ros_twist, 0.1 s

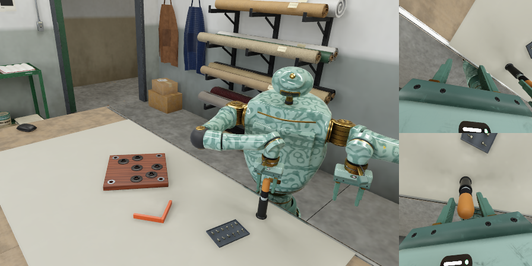R 374 -6 148, 0 0 -100, 0 -100 0, 50. L 439 281 233, 0 0 -100, 0 -100 0, 60. Base. Camera 1447 140 863, -84 -36 -42, -41 91 4

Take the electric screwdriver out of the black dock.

right_twist: {linear: {x: 0.004, y: 0.000, z: -0.051}, angular: {x: 0.00, y: 0.00, z: 0.00}}
right_gripper: {position: 0.050}
left_twist: {linear: {x: 0.000, y: 0.000, z: 0.000}, angular: {x: 0.00, y: 0.00, z: 0.00}}
left_gripper: {position: 0.060}
cmd_vel: {linear: {x: 0.000, y: 0.000}, angular: {z: 0.00}}
